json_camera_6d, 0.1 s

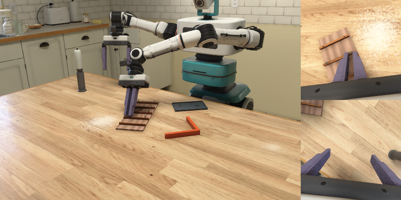R -177 -167 1557, -2 99 13, -97 -5 22, 117. L -91 57 1248, -14 97 -22, -88 -2 48, 12. Base. Camera 1275, -3 -94 -35
{"right": {"position": [-0.177, -0.167, 1.557], "rotation": [-0.228, 0.120, -0.966, -0.974, -0.049, 0.223], "gripper": 0.117}, "left": {"position": [-0.091, 0.057, 1.248], "rotation": [-0.458, -0.258, -0.851, -0.877, -0.023, 0.480], "gripper": 0.012}, "base": [0.000, 0.000, 0.000]}

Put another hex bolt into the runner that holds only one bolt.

{"right": {"position": [-0.177, -0.167, 1.557], "rotation": [-0.228, 0.120, -0.966, -0.974, -0.049, 0.223], "gripper": 0.117}, "left": {"position": [-0.091, 0.057, 1.248], "rotation": [-0.459, -0.258, -0.850, -0.877, -0.023, 0.480], "gripper": 0.021}, "base": [0.000, 0.000, 0.000]}
